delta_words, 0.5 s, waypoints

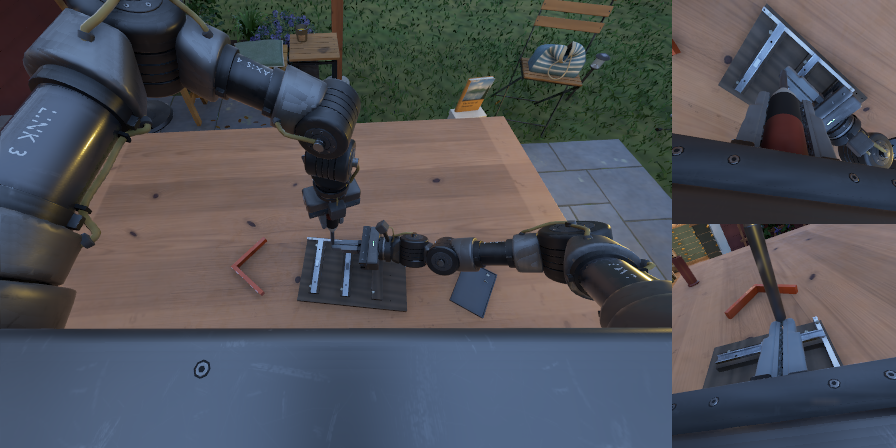R 1 661 310, -96 22 16, 17 1 99, 2. L -10 527 314, 0 100 1, 94 0 34, 31. Base. Head 0 60. Camera 755, 0 87 50, 100 0 0

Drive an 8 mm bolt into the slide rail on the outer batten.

R left 1 up 3 tipleft 1 close 2 L left 1 down 4 close 21 E501500
